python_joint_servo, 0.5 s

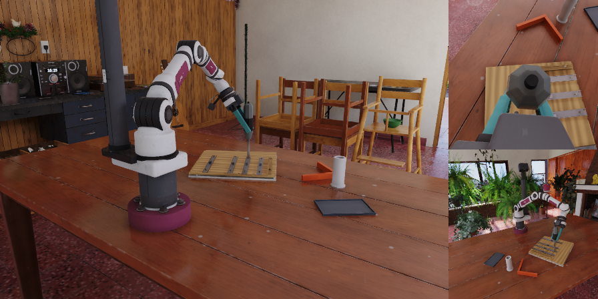R joints -23 55 60 -61 84 83, 536 77 142, 20 -53 -83, -94 -35 0, 34. Camera -596 -710 457, 75 60 -28, 63 -78 -1
arm.servo_j([-0.397, 0.965, 1.049, -1.056, 1.458, 1.448])
arm.gripper.move(0.034)

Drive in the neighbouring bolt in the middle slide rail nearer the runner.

arm.servo_j([-0.396, 0.950, 1.035, -1.059, 1.492, 1.419])
arm.gripper.move(0.020)
